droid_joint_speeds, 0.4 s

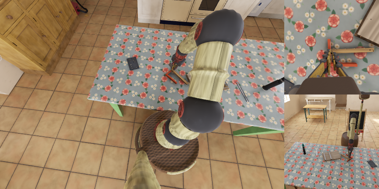R joints 30 8 44 93 -2 23 39, 522 -287 839, 19 -13 -97, -91 -41 -12, 6. Torso joints 164. Base. Camera 33 170 1632, 38 -13 -91, -31 -95 0

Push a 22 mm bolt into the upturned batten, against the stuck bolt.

[0.01, 0.02, 0.01, -0.01, 0.00, -0.01, -0.01, 1.00, 0.000, 0.000, 0.000, 0.000]
